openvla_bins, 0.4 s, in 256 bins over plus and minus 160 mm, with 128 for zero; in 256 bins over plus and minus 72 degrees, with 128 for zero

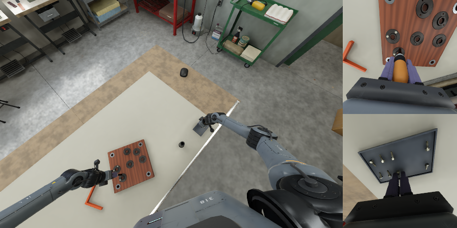R 260 85 1046, -14 21 97, -73 63 -25, 9. L -392 412 761, 9 42 90, 96 -28 3, 31. Base. Camera 1023, 0 -36 -93

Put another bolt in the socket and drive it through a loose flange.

128 128 128 128 128 128 26 139 135 125 135 119 131 1 128 128 128
